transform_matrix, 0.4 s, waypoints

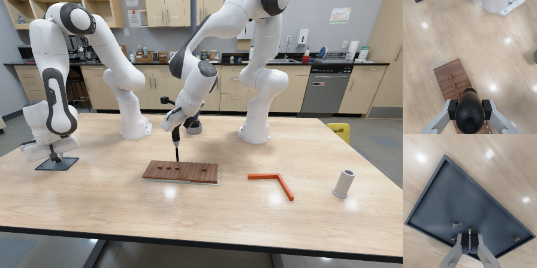R 373 -606 16, 0 0 -100, 68 -74 0, 2. L 358 -28 203, -22 -48 -85, -91 42 0, 33. Camera 1050 144 532, -88 -8 -46, -9 100 -1
right matrix: 0.735 0.678 -0.002 0.373 0.678 -0.735 0.000 -0.606 -0.001 -0.001 -1.000 0.016; gripper: 0.002
left matrix: -0.360 -0.906 -0.224 0.358 -0.766 0.424 -0.482 -0.028 0.532 -0.002 -0.847 0.203; gripper: 0.033

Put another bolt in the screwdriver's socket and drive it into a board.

right gripper: 0.009
left matrix: -0.360 -0.906 -0.224 0.358 -0.766 0.424 -0.482 -0.027 0.532 -0.002 -0.847 0.203; gripper: 0.001
